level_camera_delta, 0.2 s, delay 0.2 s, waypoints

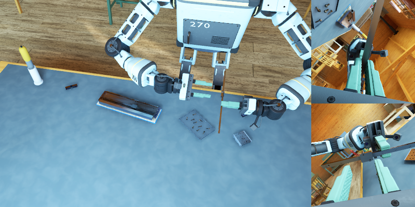R 222 844 788, 98 1 -19, -17 49 -85, 41. L 284 869 730, -98 6 20, -14 -87 -46, 8. Base. Camera 1013, -1 76 65, 100 1 0

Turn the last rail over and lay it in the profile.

R516500498500500500500 L492497506504500506492
